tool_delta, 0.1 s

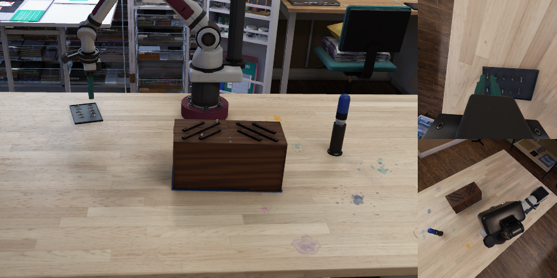R -391 758 1698, -4 99 12, 28 13 -95, 10. Camera 808, 2 48 88, 100 -4 0

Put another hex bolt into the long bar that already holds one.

R501499502501500500500
